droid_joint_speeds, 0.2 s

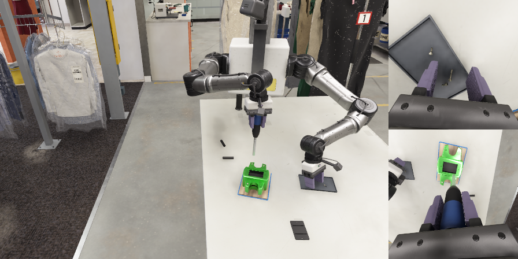R joints 94 9 -76 74 87 -103 49, 583 9 314, 5 1 -100, 27 -96 0, 31. L joints 66 45 -83 96 58 -84 101, 554 275 30, 17 18 -97, 74 -67 0, 53. Torso joints 275. Base. Camera 1611 -19 878, -84 -18 -50, -20 98 -3

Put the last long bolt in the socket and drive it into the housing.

[0.00, 0.00, 0.00, 0.01, 0.00, 0.00, 0.00, 1.00, -0.01, 0.00, 0.00, 0.01, -0.01, 0.00, 0.01, 0.50, 0.000, 0.000, 0.000, 0.00]
